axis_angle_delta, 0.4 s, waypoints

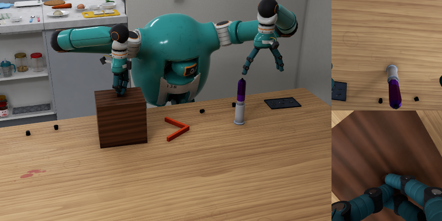R 406 -332 967, -4 -4 -100, -82 57 1, 0, tips 0 0 141, 12 6 146, -12 -4 142. L 541 206 1050, 0 0 -100, 0 -100 0, 126, tips 0 75 145, 12 -74 147, -12 -74 147. Base. Camera 1937 -558 1650, -86 23 -45, 26 96 -1

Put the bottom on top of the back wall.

right position: -0.1 0.1 -0.4; rotation: 0.36 0.92 0.15 0.3; thumb: 0.0 0.6 -0.4; index: 0.0 -1.1 -0.5; middle: 0.0 0.0 -0.1
left position: 0.0 0.0 0.0
base: 0.0 0.0 0.0
